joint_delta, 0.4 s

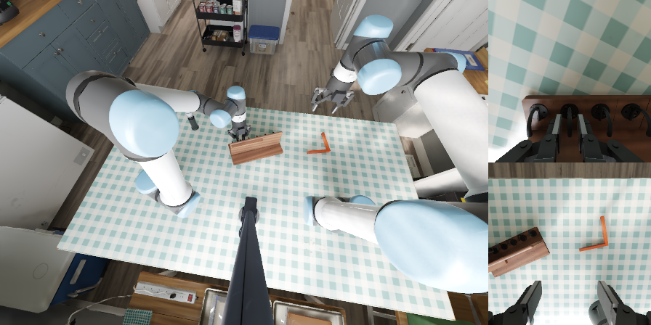R joints 6 -14 105 91 90 6, 431 -246 331, 1 1 -100, 0 -100 -1, 71. L joints 22 11 122 126 83 -135, 407 105 62, -16 -7 -98, 40 -92 0, 20. Camera -100 9 842, 42 6 -91, 15 -99 0

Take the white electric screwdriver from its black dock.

L496475496475499503500
